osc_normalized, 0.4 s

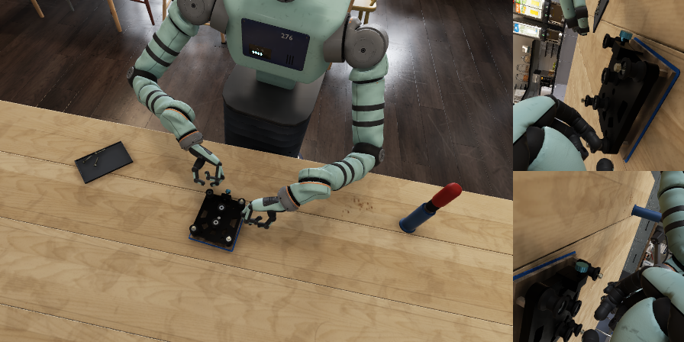R 492 -51 845, 82 20 -53, -27 96 -5, 5, tips 15 27 91, 15 53 92, 6 37 62. L 547 106 819, 51 -7 -86, -17 97 -18, 5, tips 14 -27 90, 15 -53 91, 5 -36 62. Base. Camera 846 158 1554, -53 -12 -84, -32 94 7

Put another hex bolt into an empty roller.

[0.017, -0.545, -0.023, -0.184, 0.413, 0.000, 0.86, 0.000, 0.000, 0.000, 0.000, 0.000, 0.000, 0.000, 0.000, 0.000, 0.000, -0.002, 0.000, 0.000, 0.000, 0.000, 0.88, 0.000, 0.000, 0.000, 0.000, 0.000, 0.000, 0.000, 0.000, 0.000, 0.000, 0.000, 0.000]
